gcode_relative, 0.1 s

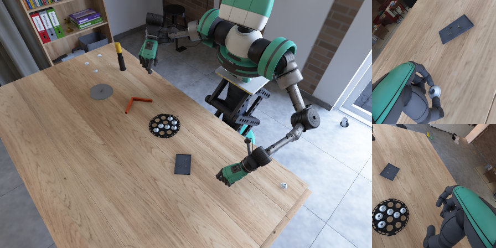R 490 -181 1094, 0 0 -100, 85 53 0, 26, tips 16 18 107, 17 76 108, 6 44 74, -10 40 66, -21 39 60. L 520 368 804, 0 1 -100, -82 57 1, 14, tips 17 -27 106, 18 -67 107, 6 -45 64, -10 -42 58, -22 -41 52. Base. Camera 1018 608 1774, -45 -48 -75, -73 68 1

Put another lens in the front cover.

T1 G91 G1 X0.0 Y0.0 Z0.0 A0.0 B0.0 C0.0 S26.9
T2 G91 G1 X1.8 Y-22.7 Z-0.6 A0.3 B0.0 C-0.8 S0.0
